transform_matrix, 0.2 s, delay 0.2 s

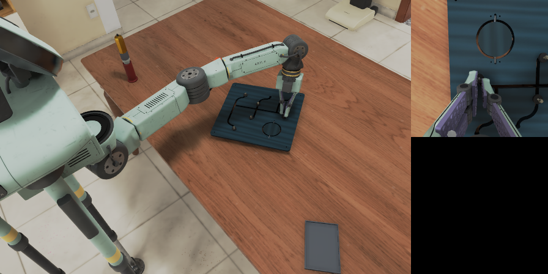R 877 -64 52, -21 -11 -97, -54 84 2, 6. Base. Camera 178 -699 1014, 31 57 -76, 80 -58 -11
matrix: -0.813 -0.543 -0.210 0.877 -0.531 0.840 -0.113 -0.064 0.237 0.020 -0.971 0.052; gripper: 0.006
base: 0.000 0.000 0.000

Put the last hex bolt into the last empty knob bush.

matrix: -0.813 -0.543 -0.210 0.877 -0.531 0.840 -0.113 -0.064 0.237 0.020 -0.971 0.049; gripper: 0.000
